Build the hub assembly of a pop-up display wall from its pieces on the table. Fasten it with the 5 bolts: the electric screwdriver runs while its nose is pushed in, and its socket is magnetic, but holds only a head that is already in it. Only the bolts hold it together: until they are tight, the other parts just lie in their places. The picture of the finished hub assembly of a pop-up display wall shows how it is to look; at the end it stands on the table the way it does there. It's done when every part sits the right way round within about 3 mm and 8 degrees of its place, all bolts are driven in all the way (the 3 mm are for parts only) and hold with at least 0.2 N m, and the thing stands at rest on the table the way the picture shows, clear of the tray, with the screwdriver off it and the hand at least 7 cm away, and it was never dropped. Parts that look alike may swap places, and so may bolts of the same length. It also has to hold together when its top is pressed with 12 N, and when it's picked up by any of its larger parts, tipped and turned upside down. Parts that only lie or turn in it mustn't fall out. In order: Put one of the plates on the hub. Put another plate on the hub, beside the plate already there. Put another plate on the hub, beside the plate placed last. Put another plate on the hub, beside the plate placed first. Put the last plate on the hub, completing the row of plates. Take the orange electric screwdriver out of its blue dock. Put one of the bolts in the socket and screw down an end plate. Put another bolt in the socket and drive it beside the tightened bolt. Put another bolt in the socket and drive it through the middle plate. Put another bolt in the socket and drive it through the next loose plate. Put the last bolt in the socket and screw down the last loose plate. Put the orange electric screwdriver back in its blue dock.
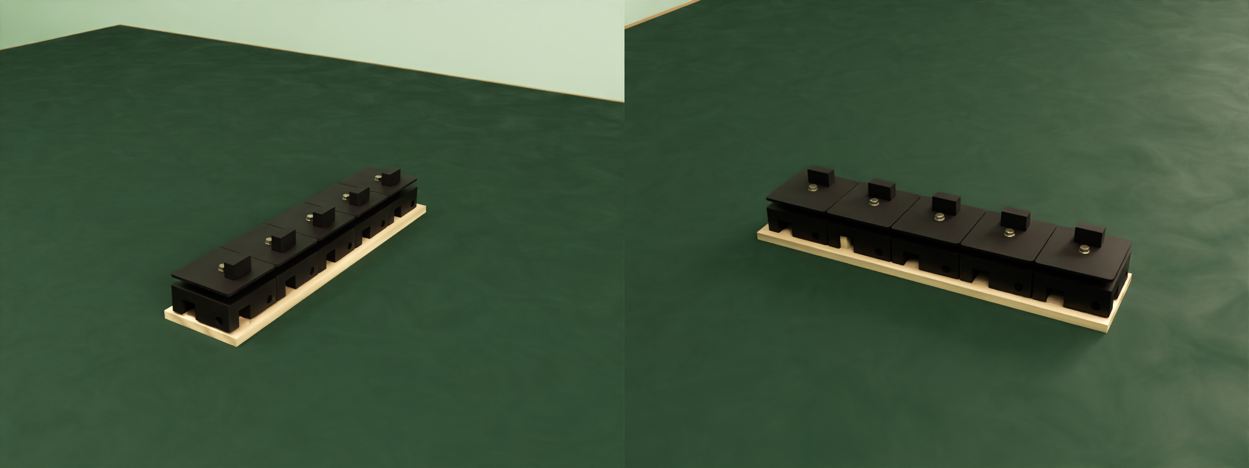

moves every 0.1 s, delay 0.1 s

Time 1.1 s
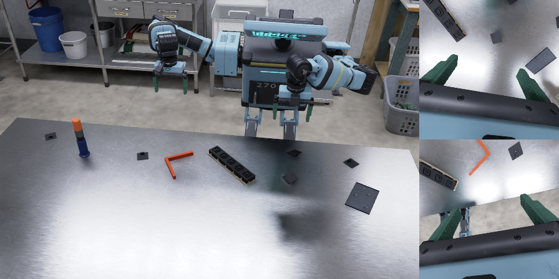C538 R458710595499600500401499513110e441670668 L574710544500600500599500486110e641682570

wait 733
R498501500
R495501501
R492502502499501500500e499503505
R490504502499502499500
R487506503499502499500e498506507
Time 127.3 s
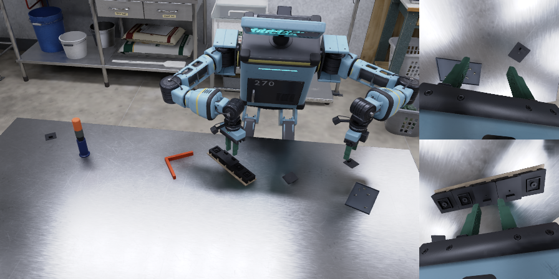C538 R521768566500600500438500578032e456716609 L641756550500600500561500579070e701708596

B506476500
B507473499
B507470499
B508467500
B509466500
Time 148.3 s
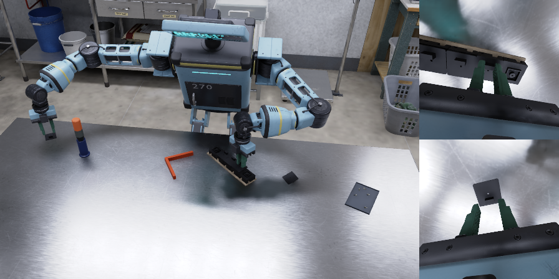C538 R306779615500600501591500541034e358703668 L532777556501600499561498421017e606721572

hold
hold
hold
hold
hold
hold
hold
hold
hold
hold
hold
hold
hold
hold
hold
hold
hold
hold
hold
hold
hold
hold
hold
hold
hold
hold
L499500499
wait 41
L500501500500501500515
hold
hold
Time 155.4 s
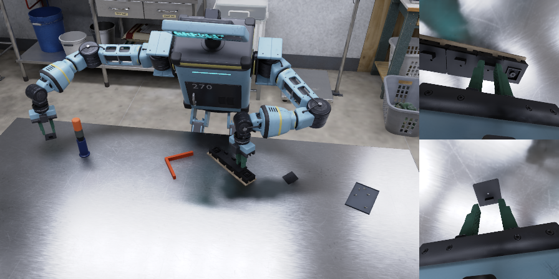C538 R306779615500600501591500541034e358703668 L532777555501600499561498420032e606721572

hold
L500499500
L500495500
L500489500500499500500
L506481497500497500500
L514474493500494500500
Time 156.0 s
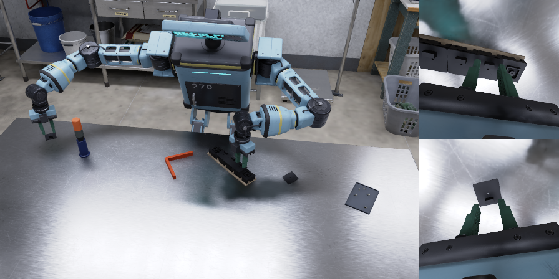C538 R306779615500600501591500541034e358703668 L532775555501600499561498421032e606720572

L526474488500489501500
L537479485501485501500
L543484483501482500500
L544487483500482500500
L540488485500483501500e525489520
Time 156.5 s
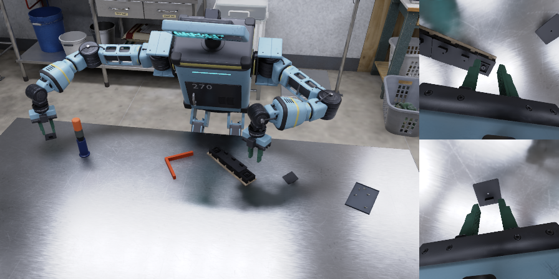C538 R306779615500600501591500541034e358703668 L547763549501600500577499437032e618714578

L535489487500485501500
L529490490500488500500
L523492492500491499500
L515495494500494500500
L509497496500496500500
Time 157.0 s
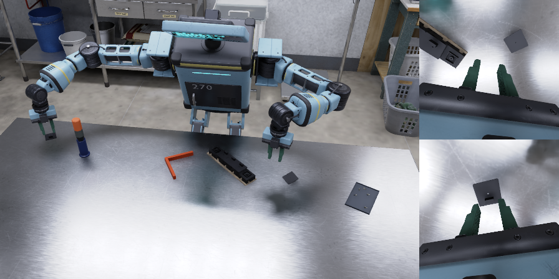C538 R306779615500600501591500541034e358703668 L566757542500600500591500459032e628709588

L504499498
hold
hold
hold
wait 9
R500503500
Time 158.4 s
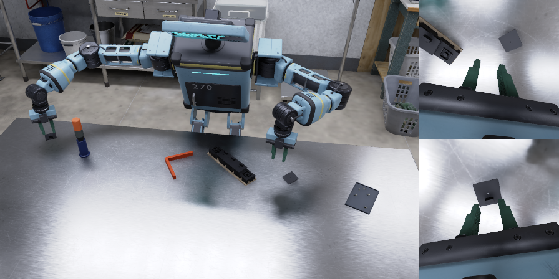C538 R306779615500600501591500541034e358703668 L568757542500600500592500461032e629709588

R501508501
R501511502
R500512501
R500510500
R500508499
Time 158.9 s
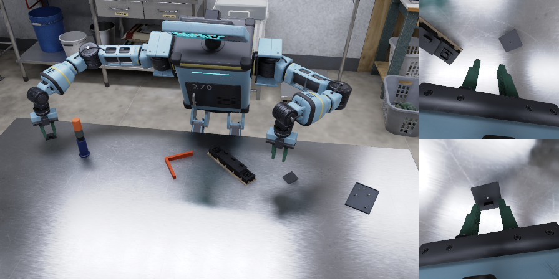C538 R306784616500600501591499541034e358704668 L568757542500600500592500461032e629709588

R500505499
hold
hold
R500500500500500500466
hold
